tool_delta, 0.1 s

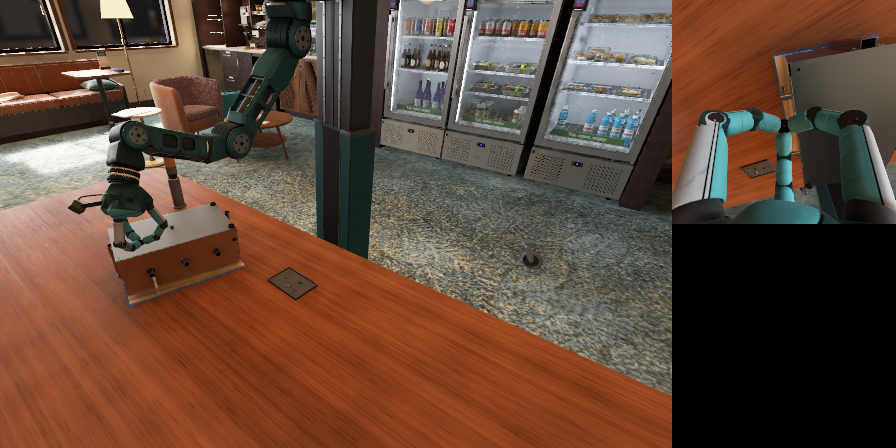R -448 463 700, 0 100 3, 10 -3 99, 11, tips 0 -13 135, 12 7 135, -12 7 135. Base. Camera 616, 0 50 87, 100 -1 0

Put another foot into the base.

R540493500502500508489t500504497i492495494m508495494 B500500500
